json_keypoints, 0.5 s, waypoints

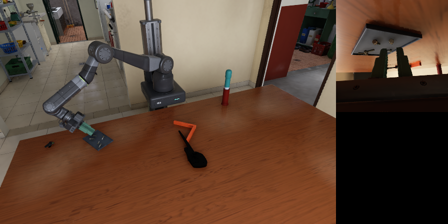R 349 -512 35, 33 67 -66, -89 45 1, 15. Base. Camera 1305 -374 703, -80 25 -55, 33 94 -4
{"arm": {"points": [309.4, -592.1, 114.2, 365.1, -519.4, 34.8, 333.9, -503.6, 35.0]}, "base": [0.0, 0.0, 0.000]}

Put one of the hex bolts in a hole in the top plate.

{"arm": {"points": [307.8, -588.7, 108.2, 365.1, -517.2, 28.8, 334.2, -500.7, 29.1]}}
